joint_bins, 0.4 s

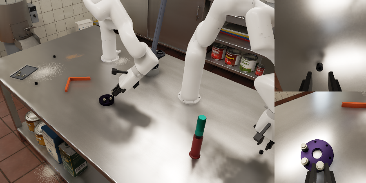R joints 37 36 38 112 -63 80 150, 349 51 60, 54 -46 -70, -65 -76 0, 13. L joints 61 -18 -136 129 -20 39 -71, 179 778 68, 0 0 -100, -18 -98 0, 29. Camera 1080 887 861, -59 -55 -59, -68 73 0

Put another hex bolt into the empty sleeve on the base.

129 129 128 127 128 128 128 0 128 128 128 128 128 128 128 83
